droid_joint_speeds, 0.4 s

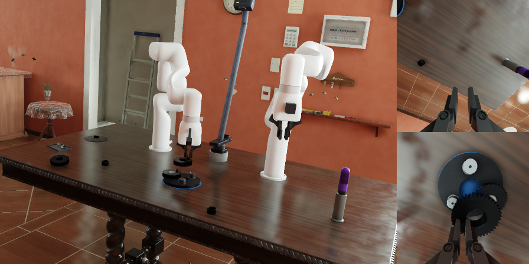R joints 35 10 13 124 -3 46 23, 378 24 119, 0 0 -100, 46 -89 0, 8. L joints 52 -17 -61 109 -15 80 26, 479 468 320, 0 -1 -100, -52 85 0, 17. Camera 1949 877 649, -86 -45 -23, -48 88 9

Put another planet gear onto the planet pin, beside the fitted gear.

[0.12, 0.18, 0.07, -0.10, -0.11, -0.07, 0.04, 1.00, 0.00, 0.00, 0.00, 0.00, 0.00, 0.00, 0.00, 0.81]
